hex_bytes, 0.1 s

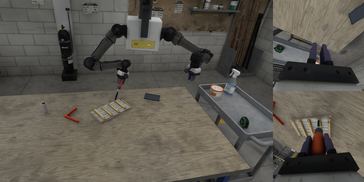R -90 780 1339, -25 93 -25, 68 36 64, 35. L 471 635 1211, 0 100 0, -49 0 87, 14. Base. Camera 969, 4 54 84, 100 -6 0

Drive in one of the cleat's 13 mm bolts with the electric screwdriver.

7F67EC7C97ED8127FAFFF800800800800800800D9B800800800
